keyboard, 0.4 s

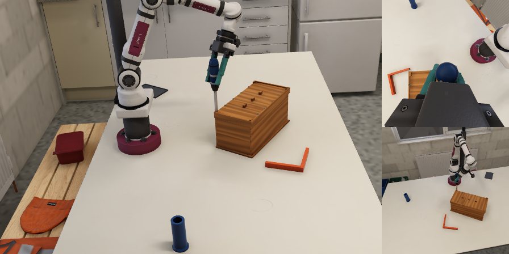R 26 696 1556, -34 87 -36, -73 0 68, 34. Camera 975, -4 49 87, 100 8 0

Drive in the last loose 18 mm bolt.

> r11 q1 x34
